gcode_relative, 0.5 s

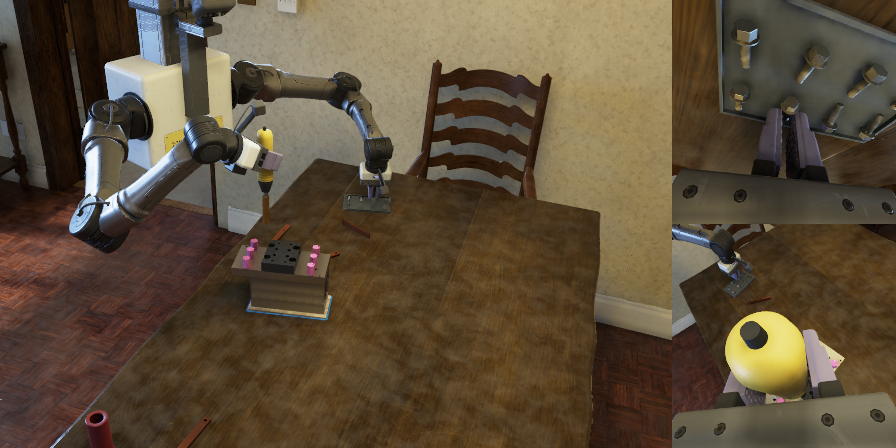R 553 -174 404, 16 87 -47, 98 -18 0, 35. L 400 447 24, -15 16 -98, -75 -67 0, 9. Base. Camera 1512 -1136 1046, -54 67 -51, 77 64 4

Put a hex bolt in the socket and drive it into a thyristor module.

T1 G91 G1 X0.0 Y0.0 Z0.0 A0.0 B0.0 C0.0 S19.6
T2 G91 G1 X2.5 Y-15.1 Z-3.4 A0.0 B0.0 C0.0 S9.4
